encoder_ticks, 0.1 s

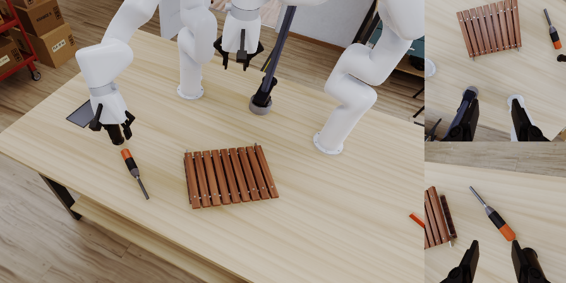R joints -31 0 20 133 30 44 -46, 518 -359 154, 18 32 -93, 25 -93 -27, 52. L joints 22 -6 38 96 4 88 -96, 261 -72 386, -1 -1 -100, 40 -92 0, 52. Camera 958 134 887, -59 -21 -78, -42 90 8
1700,2046,2270,3562,2393,2551,1530,52,2304,1976,2478,3145,2098,3051,953,52

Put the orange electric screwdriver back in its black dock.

1735,2092,2295,3530,2246,2530,1518,52,2304,1977,2479,3145,2097,3051,953,52
